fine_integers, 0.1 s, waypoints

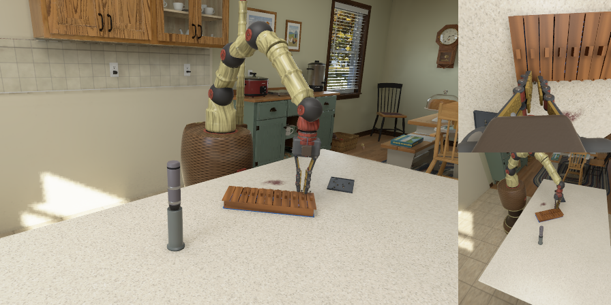R 678 -154 53, -1 -1 -100, -79 -62 1, 11. Base. Camera 1307 -1064 474, -72 64 -27, 66 75 2
67753,-15389,5320,28178,-13671,-104,1104,0,0,0

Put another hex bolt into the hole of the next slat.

67606,-13100,7549,28218,-13756,7,1100,-6,32,0
